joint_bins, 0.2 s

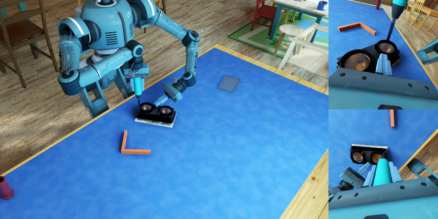R joints 82 39 -77 123 -92 99 -53, 358 -113 195, 2 2 -100, -69 -73 -3, 33. L joints 53 35 -80 89 129 -50 93, 394 -21 67, -25 -88 -40, -96 28 -1, 0. Torso joints 368. Base. Camera 1231 -883 1056, -51 56 -65, 73 68 2

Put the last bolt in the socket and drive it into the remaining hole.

128 128 128 128 128 128 128 0 128 128 128 128 128 128 128 0 128 128 128 128
